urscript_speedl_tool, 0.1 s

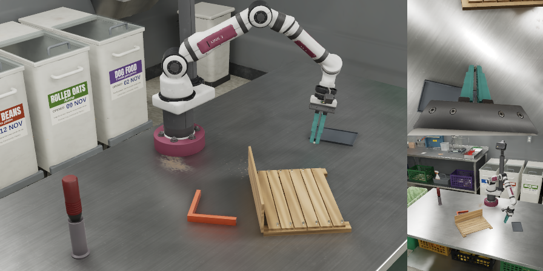R 333 913 1742, -19 96 -20, -97 -16 18, 6. Camera 952, -1 45 89, 100 3 0

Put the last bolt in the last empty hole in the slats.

speedl(in_tool([0.115, -0.001, 0.028, -0.09, 0.67, 0.19]), a=5)
rq_move(255)
